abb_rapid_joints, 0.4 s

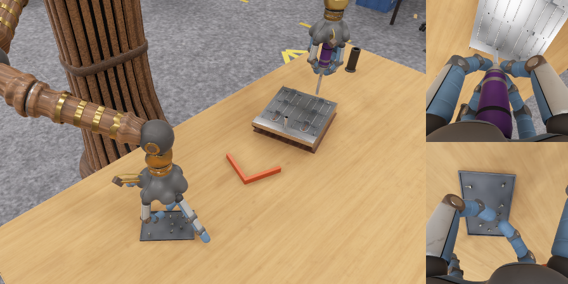R joints 49 74 -106 83 75 -73 -59, 723 -326 794, -1 0 -100, -13 99 0, 13, tips 0 -16 163, 146 0 158, 0 16 162, -146 0 158. L joints 59 64 -77 95 65 -101 111, 709 396 951, 3 -3 -100, -15 -99 2, 20, tips 0 21 177, 24 0 178, 2 -19 177, -16 0 177. Torso joints 366. Base. Camera 1260 -660 1630, -53 51 -68, 69 72 0
T_ROB_R: MoveAbsJ [49.3,74.1,-105.6,83.3,75.4,-73.3,-58.9], vmax, fine, tool0;
T_ROB_R: g_MoveTo 12.8;
T_ROB_R: Set_thumb [0.0,-16.4,162.6];
T_ROB_R: Set_index [146.0,0.0,157.6];
T_ROB_R: Set_middle [0.4,16.0,162.5];
T_ROB_R: Set_ring [-146.0,-0.3,157.6];
T_ROB_L: MoveAbsJ [59.2,64.5,-77.4,94.6,65.3,-100.8,111.1], vmax, fine, tool0;
T_ROB_L: g_MoveTo 20.2;
T_ROB_L: Set_thumb [0.0,20.8,177.3];
T_ROB_L: Set_index [24.2,0.3,178.2];
T_ROB_L: Set_middle [2.0,-19.1,176.8];
T_ROB_L: Set_ring [-16.1,0.4,177.3];
Set_torso [365.9];
Set_base [0.0,0.0,0.0];

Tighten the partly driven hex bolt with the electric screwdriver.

T_ROB_R: g_MoveTo 13.0;
T_ROB_R: Set_thumb [0.0,-15.8,162.5];
T_ROB_R: Set_index [146.0,0.0,157.5];
T_ROB_R: Set_middle [0.4,16.1,162.4];
T_ROB_R: Set_ring [-146.1,-0.3,157.0];
T_ROB_L: MoveAbsJ [59.3,63.5,-78.0,94.7,64.3,-100.2,111.2], vmax, fine, tool0;
T_ROB_L: g_MoveTo 4.7;
T_ROB_L: Set_thumb [3.0,3.7,167.3];
T_ROB_L: Set_index [-8.9,8.1,156.7];
T_ROB_L: Set_middle [2.0,4.9,160.8];
T_ROB_L: Set_ring [4.9,-9.6,163.3];
